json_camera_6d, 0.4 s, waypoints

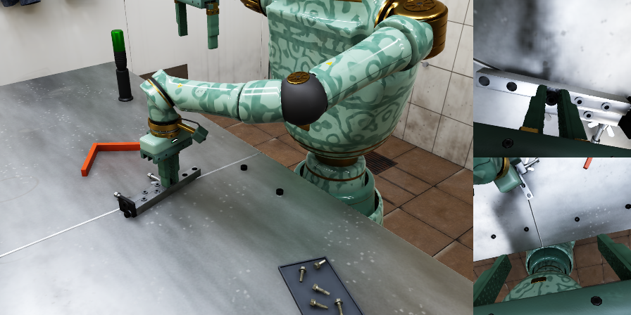R -87 -269 1034, 0 85 52, -61 -41 68, 110. L -150 48 1044, 0 86 51, -62 40 -68, 16. Base. Camera 613, 0 -86 -51
{"right": {"position": [-0.087, -0.269, 1.034], "rotation": [-0.794, 0.318, -0.518, -0.608, -0.410, 0.680], "gripper": 0.110}, "left": {"position": [-0.150, 0.048, 1.044], "rotation": [0.784, 0.318, -0.533, -0.621, 0.399, -0.675], "gripper": 0.016}, "base": [0.000, 0.000, 0.000]}

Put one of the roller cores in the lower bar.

{"right": {"position": [-0.087, -0.269, 1.033], "rotation": [-0.794, 0.317, -0.518, -0.608, -0.410, 0.680], "gripper": 0.110}, "left": {"position": [-0.149, 0.050, 1.045], "rotation": [0.784, 0.317, -0.533, -0.620, 0.400, -0.675], "gripper": 0.031}, "base": [0.000, 0.000, 0.000]}
